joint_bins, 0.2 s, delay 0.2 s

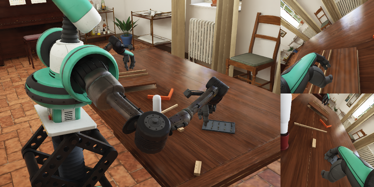R joints 27 67 -16 102 96 -70 -47, 476 -314 123, 2 1 -100, 48 88 2, 36, tips 15 22 124, 24 72 126, 7 73 125, -10 40 66, -21 39 60. L joints 22 34 10 108 20 -90 20, 522 432 135, 0 3 -100, -91 -41 -1, 23, tips 15 -27 124, 24 -66 125, 6 -66 125, -9 -40 66, -21 -39 60. Torso joints 230. Base. Camera -231 -1052 706, 44 80 -41, 86 -50 -4

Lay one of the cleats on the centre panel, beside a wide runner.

125 129 130 121 139 113 95 95 128 128 128 128 128 128 128 128 128 128 128 128 128 128 128 123 127 127 135 143 131 112 63 128 128 128 128 128 128 128 128 128 128 128 128 128 128 128 128 128 128 128
